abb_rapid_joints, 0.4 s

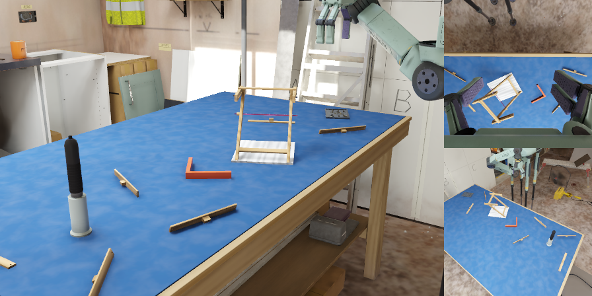R joints 23 119 -48 109 -45 113 -73, 445 220 387, 0 0 -100, 0 100 0, 120. Torso joints 616. Base. Camera -75 1443 529, 56 -77 -32, -81 -59 -1
MoveAbsJ [22.8,118.9,-48.2,109.1,-45.3,113.1,-72.8], vmax, fine, tool0;
g_MoveTo 119.9;
Set_torso [615.9];
Set_base [0.0,0.0,0.0];

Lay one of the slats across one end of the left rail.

MoveAbsJ [22.7,118.9,-48.3,109.1,-45.3,113.1,-72.8], vmax, fine, tool0;
Set_base [13.2,41.0,0.0];
